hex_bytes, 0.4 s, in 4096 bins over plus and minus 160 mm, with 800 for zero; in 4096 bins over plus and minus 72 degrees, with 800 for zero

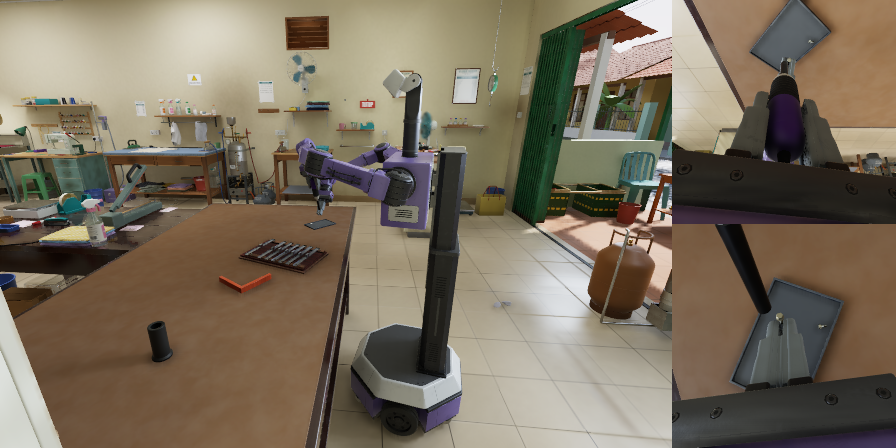R -91 511 1678, -22 77 -59, -94 0 35, 2. L -110 346 1591, 13 90 41, -94 -3 35, 30. Base. Camera 581, 0 33 95, 100 0 0

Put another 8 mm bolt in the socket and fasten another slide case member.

8037FD80180D80A7F3FFF8048048137F87FC805FFF800800800
